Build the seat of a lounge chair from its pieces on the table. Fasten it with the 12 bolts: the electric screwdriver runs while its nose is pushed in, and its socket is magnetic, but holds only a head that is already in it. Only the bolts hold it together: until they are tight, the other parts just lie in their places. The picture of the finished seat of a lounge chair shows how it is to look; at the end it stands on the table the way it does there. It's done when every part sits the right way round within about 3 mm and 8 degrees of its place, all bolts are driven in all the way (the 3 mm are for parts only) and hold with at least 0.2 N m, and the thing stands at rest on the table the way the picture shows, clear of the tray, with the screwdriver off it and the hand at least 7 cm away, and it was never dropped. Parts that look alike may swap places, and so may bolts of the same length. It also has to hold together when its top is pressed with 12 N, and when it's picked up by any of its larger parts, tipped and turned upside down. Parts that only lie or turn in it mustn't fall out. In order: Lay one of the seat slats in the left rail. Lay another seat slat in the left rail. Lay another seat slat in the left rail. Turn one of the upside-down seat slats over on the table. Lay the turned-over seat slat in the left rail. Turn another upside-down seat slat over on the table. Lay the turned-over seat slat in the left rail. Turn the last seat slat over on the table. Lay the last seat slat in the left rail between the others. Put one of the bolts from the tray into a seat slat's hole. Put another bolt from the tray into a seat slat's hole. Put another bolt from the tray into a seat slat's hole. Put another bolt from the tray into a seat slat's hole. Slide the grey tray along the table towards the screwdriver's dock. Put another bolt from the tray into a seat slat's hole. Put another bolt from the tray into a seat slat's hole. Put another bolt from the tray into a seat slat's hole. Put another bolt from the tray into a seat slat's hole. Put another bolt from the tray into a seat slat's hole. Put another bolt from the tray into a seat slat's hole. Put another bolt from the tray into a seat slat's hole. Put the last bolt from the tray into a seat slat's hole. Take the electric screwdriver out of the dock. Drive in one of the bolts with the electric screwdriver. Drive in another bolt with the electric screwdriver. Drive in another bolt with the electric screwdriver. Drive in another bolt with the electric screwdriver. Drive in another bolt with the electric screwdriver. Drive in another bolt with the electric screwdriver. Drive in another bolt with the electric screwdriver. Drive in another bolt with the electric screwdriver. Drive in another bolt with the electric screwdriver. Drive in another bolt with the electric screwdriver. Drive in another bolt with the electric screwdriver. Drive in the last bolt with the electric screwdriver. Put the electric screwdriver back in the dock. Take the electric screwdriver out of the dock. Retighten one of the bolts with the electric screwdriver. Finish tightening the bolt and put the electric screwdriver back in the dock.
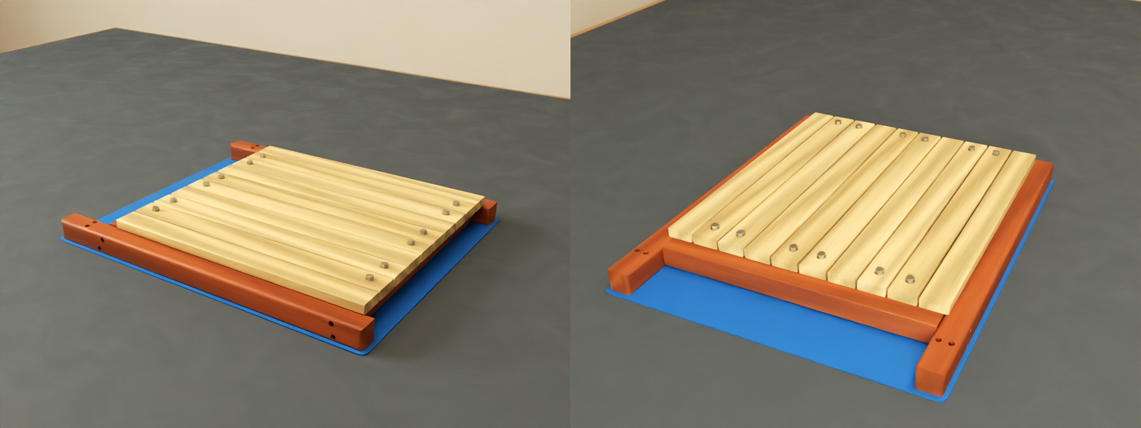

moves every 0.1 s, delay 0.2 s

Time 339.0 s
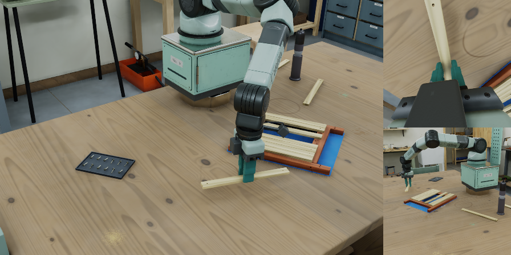C530 R535680502500600500466500594021e557579569

R510494519500480500500
R510495519501480500500
R510495519501481501500
R510496520500481501500
R511496520500480500500
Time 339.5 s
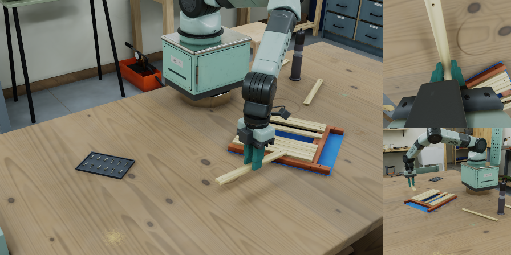C530 R540677511499600500438499578021e562573574

R510496520501480500500
R510496520501480500500
R511497521501480500500
R510497520501481500500e506488513
R510497520500481500500
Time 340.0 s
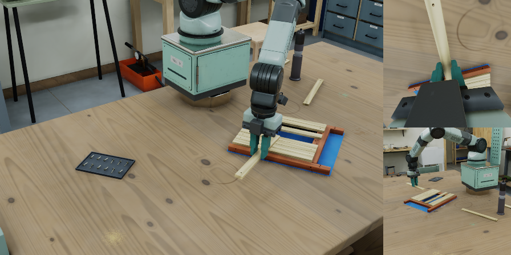C530 R546675521499600500414499552021e564564580

R510497520500481500500
R511497520501480500500
R510498519501480500500
R510498520501480500500
R510498521500481500500
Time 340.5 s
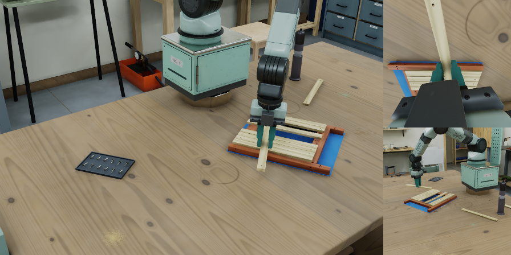C530 R552673532499600501401499515021e566556587

R510498521500480500500
R510499519500481500500
R510500519501481501500
R510500520501481501500e503493510
R510500519501480500500
